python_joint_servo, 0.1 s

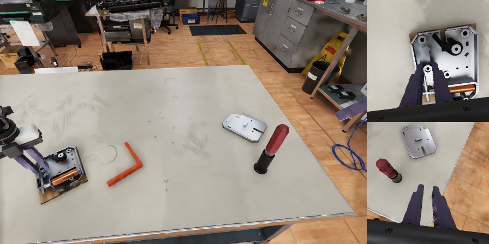R joints 67 75 -48 104 84 -86 1, 508 -397 1046, 40 11 -91, 41 -91 7, 18. L joints 77 70 -98 78 -90 69 45, 453 505 808, 0 0 -100, 60 -80 1, 17. Torso joints 378. Base. Camera 151 3 1349, 71 3 -70, 4 -100 0
right.servo_j([1.173, 1.304, -0.845, 1.816, 1.467, -1.500, 0.014])
right.gripper.move(0.018)
left.servo_j([1.345, 1.222, -1.704, 1.358, -1.571, 1.211, 0.785])
left.gripper.move(0.017)
torso.move(0.378)
base.move(0.000, 0.000, 0.000)

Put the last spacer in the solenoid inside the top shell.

right.servo_j([1.173, 1.303, -0.846, 1.815, 1.467, -1.500, 0.014])
left.servo_j([1.344, 1.212, -1.705, 1.350, -1.569, 1.219, 0.787])
left.gripper.move(0.000)
